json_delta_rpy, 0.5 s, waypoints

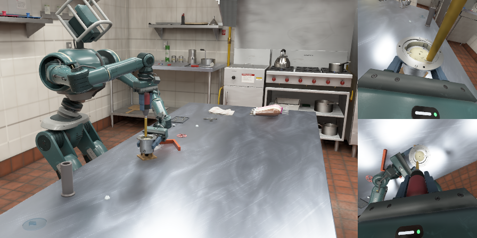R 466 -168 230, -2 3 -100, -33 -94 -2, 35. L 477 -189 60, -7 -95 -30, -100 8 0, 63. Base. Camera 1100 -1589 553, -31 92 -24, 95 32 1

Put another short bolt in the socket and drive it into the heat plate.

{"right": {"position": {"x": 3.2, "y": 6.0, "z": 31.1}, "grip": 0.00}, "left": {"position": {"x": 0.1, "y": 1.0, "z": -2.5}, "grip": 0.76}}
